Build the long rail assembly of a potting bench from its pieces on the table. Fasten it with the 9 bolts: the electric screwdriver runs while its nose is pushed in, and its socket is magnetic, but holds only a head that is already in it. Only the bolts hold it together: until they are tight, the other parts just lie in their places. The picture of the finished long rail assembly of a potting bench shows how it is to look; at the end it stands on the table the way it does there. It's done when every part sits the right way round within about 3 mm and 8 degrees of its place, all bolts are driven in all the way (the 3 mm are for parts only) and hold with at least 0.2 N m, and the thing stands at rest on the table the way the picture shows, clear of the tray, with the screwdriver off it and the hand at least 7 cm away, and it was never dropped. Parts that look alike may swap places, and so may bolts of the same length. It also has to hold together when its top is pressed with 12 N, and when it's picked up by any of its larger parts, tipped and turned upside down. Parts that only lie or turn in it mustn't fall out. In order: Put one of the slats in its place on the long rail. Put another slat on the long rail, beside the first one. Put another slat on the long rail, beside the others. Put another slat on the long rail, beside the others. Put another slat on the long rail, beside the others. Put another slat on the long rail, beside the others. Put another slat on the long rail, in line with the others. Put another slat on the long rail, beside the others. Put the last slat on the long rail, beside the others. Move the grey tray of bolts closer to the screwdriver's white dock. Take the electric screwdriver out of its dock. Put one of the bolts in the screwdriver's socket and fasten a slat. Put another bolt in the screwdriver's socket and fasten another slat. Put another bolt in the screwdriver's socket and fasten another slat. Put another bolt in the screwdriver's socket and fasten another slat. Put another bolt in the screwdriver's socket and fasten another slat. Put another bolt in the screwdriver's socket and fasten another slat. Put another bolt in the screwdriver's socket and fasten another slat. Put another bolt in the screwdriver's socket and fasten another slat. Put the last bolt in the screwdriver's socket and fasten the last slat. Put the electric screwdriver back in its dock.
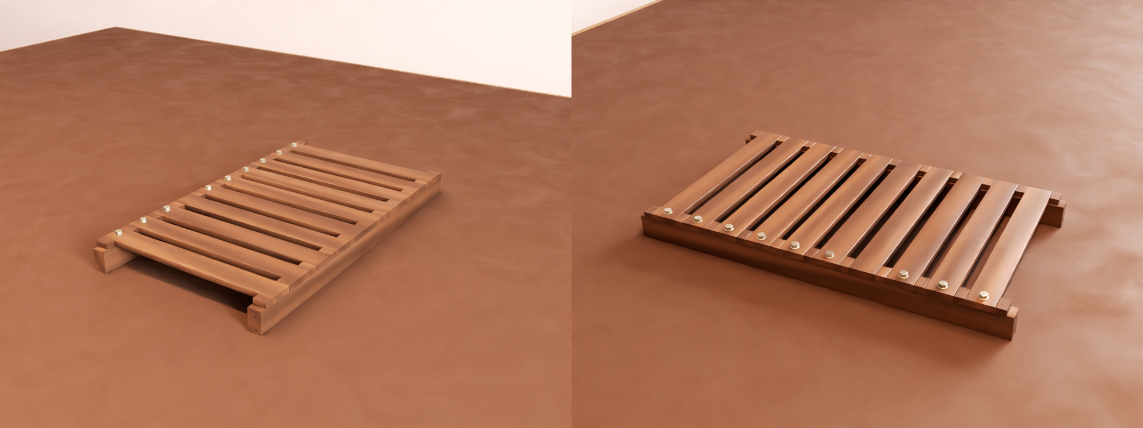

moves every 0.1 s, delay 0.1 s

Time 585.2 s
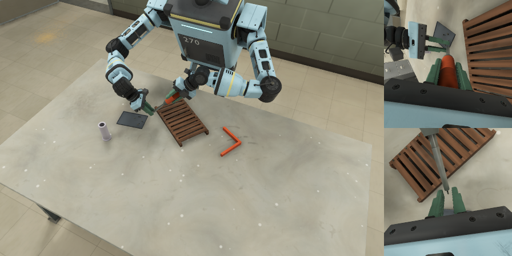C550 R447761497557582499499500400018e396716573 L471737497429571501571571499029e585707484

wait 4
L501498500
L503495499
L507493500
L513492501500500497500
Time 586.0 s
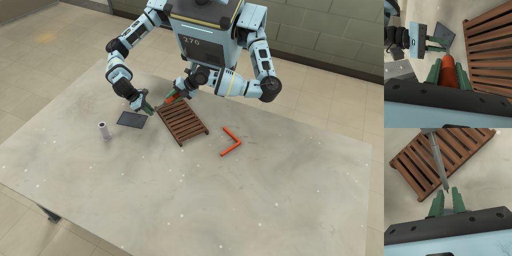C550 R447761497557582499499500400018e396716573 L471736497429571501571571499029e586707484

L518491502500500492500
L523490504499500486500
L528492506499500481500e495473492
L532495508500500476500
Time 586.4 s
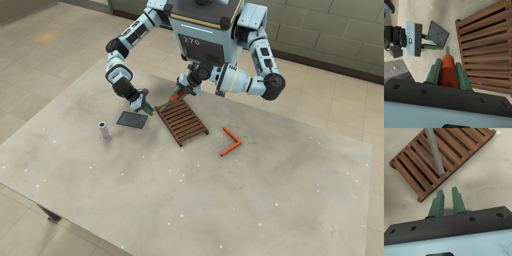C550 R447761497557582499499500400018e396716573 L480732498441581501581559498029e587698481

R503500500500501500500 L534497509500500472500
R509501499500503500500 L534497510499500471500
R516503497500506499500 L533498509499500473500
R527504494500510499500 L527500507500500478500
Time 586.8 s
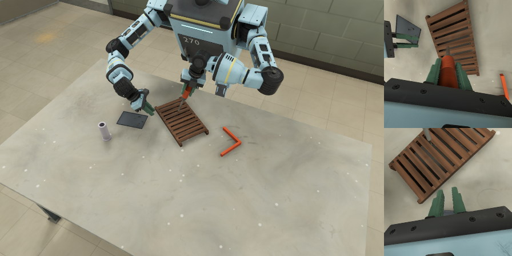C550 R449762497557582497496500400018e396717573 L495731502477597500597523498029e579688478

R536504493500514499482 L520503506500500483500
R543504492499516499500 L512505503500500489500
R544504491499517498500 L506505501500500495500
R541507492499516497500 L503504501
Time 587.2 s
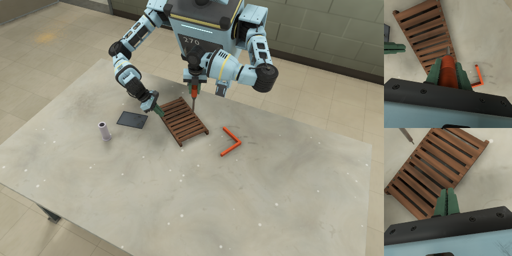C550 R465763494557581485475499403000e401722571 L502732504499600500600501499029e575686478

R534509494499513498500e512510496
R525511496500509498500 L499500500
R515512496500506499500 L499499500
R507512498
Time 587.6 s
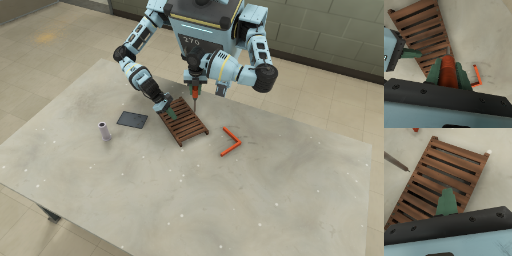C550 R479768491556579475458500409000e406727570 L503733504499600501600501499029e575687478

R502508500
hold
hold
hold
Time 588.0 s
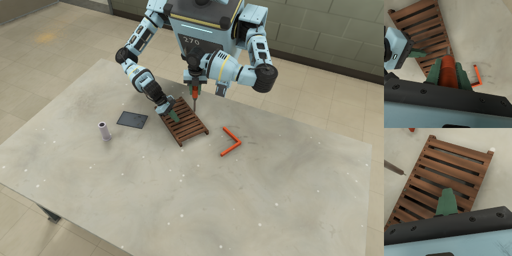C550 R480771491555579474457500410000e407728570 L503733504499600501600501498029e575687478

hold
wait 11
R500502500
R500504500
R500505500
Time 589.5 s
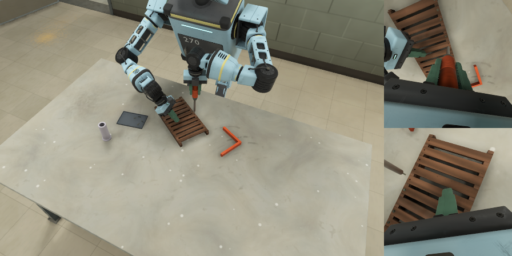C550 R480771491555579474457500410000e407728570 L503733504499600501600501498029e575687478

R500504500
R501504500
R501504500
R500505500
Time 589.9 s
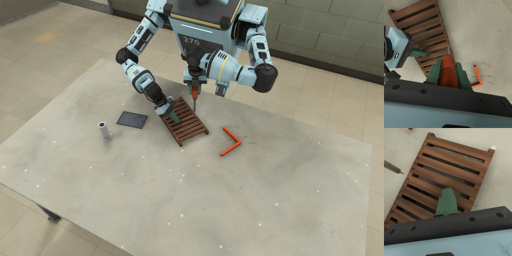C550 R480772491555579473457500410000e407728570 L503733504499600500600501498029e575687478

hold
hold
hold
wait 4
Re516524510
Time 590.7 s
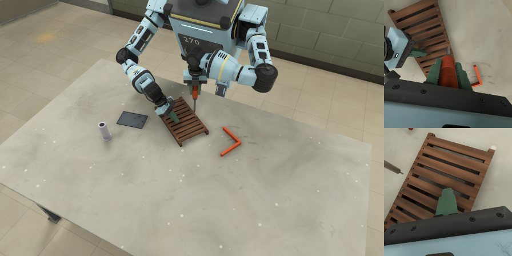C550 R480772491556579474457500410000e407729570 L503733504499600501600501498029e575687478

hold
hold
R500504501
hold
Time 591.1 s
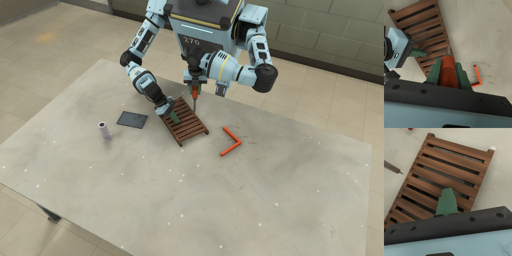C550 R480772491555579473457499410000e411734573 L503733504499600500600501498029e575687478

hold
R500505501
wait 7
L500501500
L499505501
L499508503
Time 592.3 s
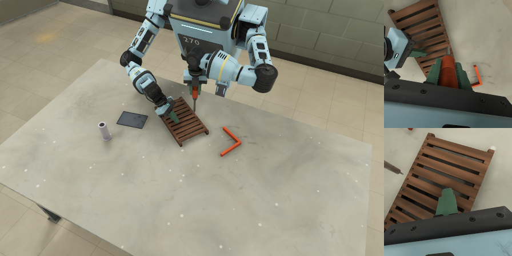C550 R480772491555579473457499410000e411734573 L503734504499600500600501499029e575687478

L500511504
L501510503
L500508501
L499504499
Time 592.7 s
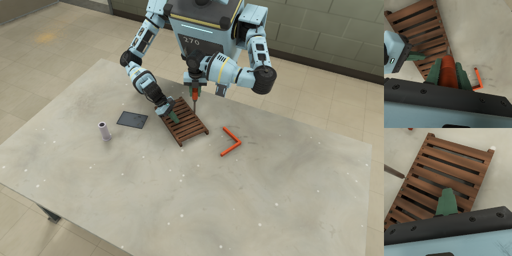C550 R480772491555579473457499410000e411734573 L503738506499600500600501498029e575690478

L499502500
L499501500
hold
L500500500500500500500
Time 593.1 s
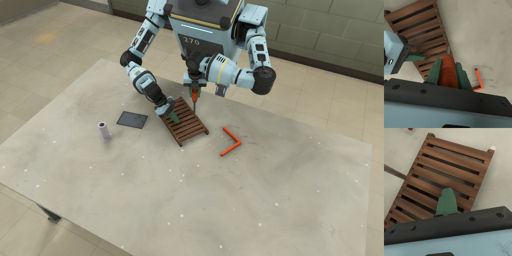C550 R480772491555579473457499410000e411734573 L502739506500600500600500498029e574690478

hold
hold
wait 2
L499502499
L499504499
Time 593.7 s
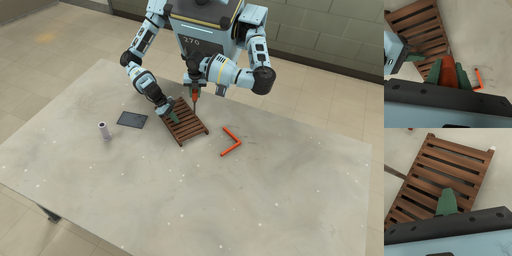C550 R480772491555579473457499410000e411734573 L502740506500600500600500498029e574690478

L500504500
L500503500
L500504500
hold
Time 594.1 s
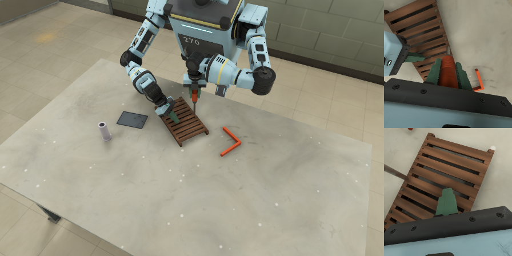C550 R480772491555579473457499410000e411734573 L502741506500600500600500498029e574691479

L500504499
hold
hold
L500504500
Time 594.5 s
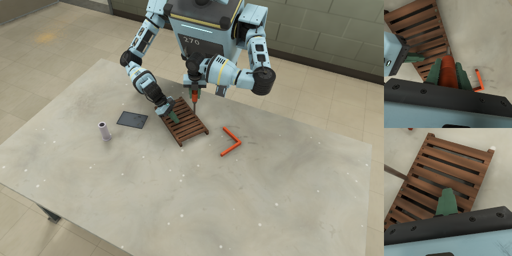C550 R480772491555579473457499410000e411734573 L502741506500600501600500498029e574691479

hold
hold
hold
hold
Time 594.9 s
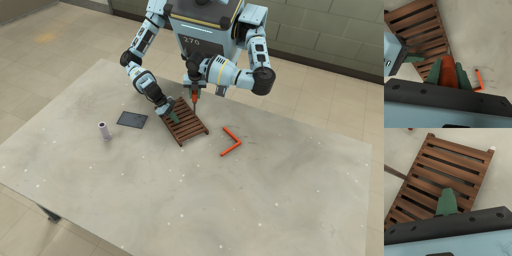C550 R480772491555579473457499410000e411734573 L502741506500600500600500498029e574691479

L500504499
hold
hold
L500504500
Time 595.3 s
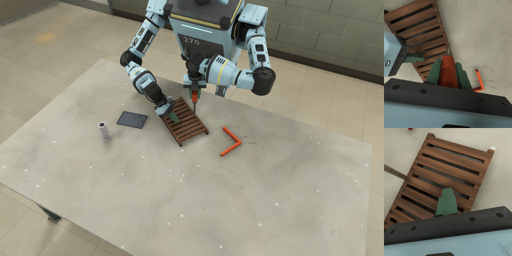C550 R480772491555579473457499410000e411734573 L502741506500600501600500498029e574692479

hold
hold
hold
hold
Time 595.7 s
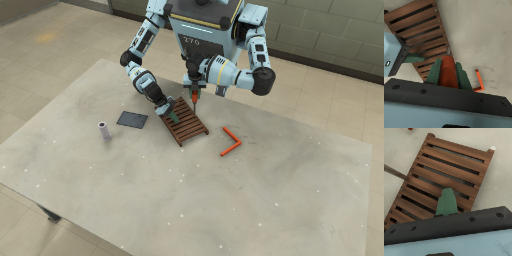C550 R480772491555579473457499410000e411734573 L502742506500600500600500499029e574692479

L500504499
hold
L500504500
hold
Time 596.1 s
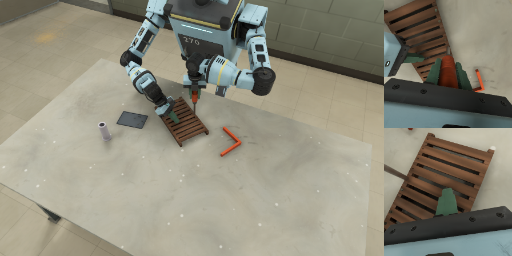C550 R480772491555579473457499410000e411734573 L502742506500600500600500499029e574692479

hold
hold
L500504499
hold
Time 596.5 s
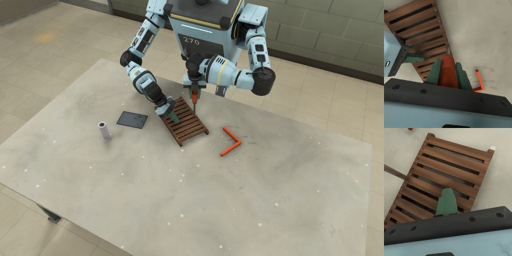C550 R480772491555579473457499410000e411734573 L502742506500600500600500498029e574692479

hold
L500504500
hold
hold
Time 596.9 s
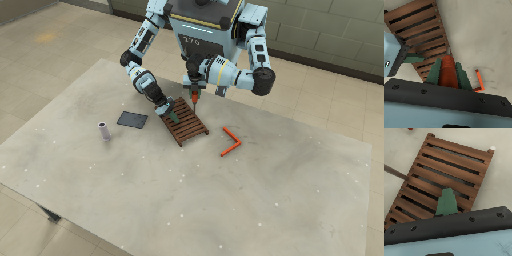C550 R480772491555579473457499410000e411734573 L502742506500600500600500499029e574692479

hold
hold
L500504499
hold
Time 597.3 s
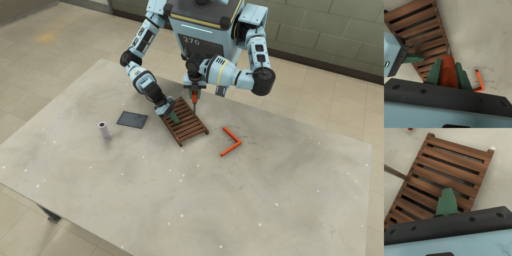C550 R480772491555579473457499410000e411734573 L502742506500600500600500498029e574692479

hold
hold
L500504500
hold
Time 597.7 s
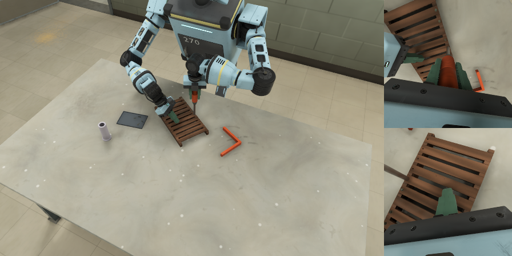C550 R480772491555579473457499410000e411734573 L502742506500600500600500499029e574692479

hold
hold
hold
hold
Le499539509
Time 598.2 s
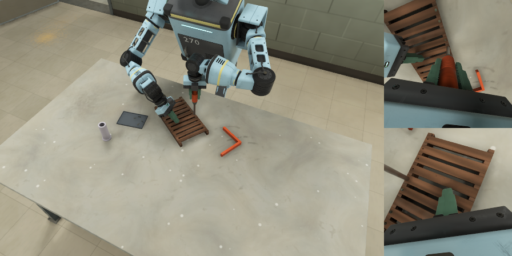C550 R480772491555579473457499410000e411734573 L502742506500600500600500499029e574692479

hold
hold
hold
hold
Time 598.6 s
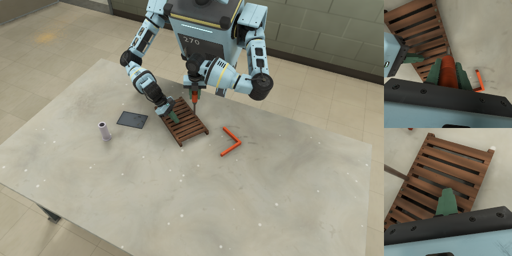C550 R480772491555579473457499410000e411734573 L502742506500600500600500499029e574701481

hold
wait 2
L500502500e500497499
L500500500
L500496500e500489497
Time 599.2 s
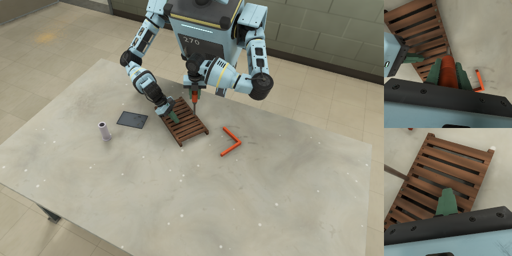C550 R480772491555579473457499410000e411734573 L502742506500600500600500499029e574700480

L500492500
L500488499
R500504501500500500514 L500486499
R500500501500500500509 L499487499
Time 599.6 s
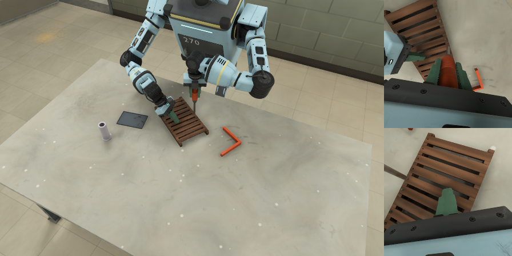C550 R480772491556578473457499410002e411735573 L502738506499600500600501499029e574696479

R499496501500499501500 L499489500e498490498
R497491500497494504500 L500492500
R494489500493488506500 L500495500e500488499
R491491500490481509500 L500496500
